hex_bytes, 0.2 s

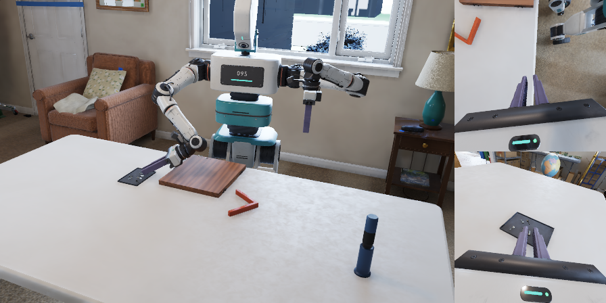R -325 735 1587, -87 50 -1, -1 0 100, 14. L 342 532 1600, 0 100 0, 21 0 98, 16. Base. Camera 767, 1 37 93, 100 -3 0

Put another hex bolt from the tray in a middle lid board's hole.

7D17F5870800800800E34800800800800800800E00800800800
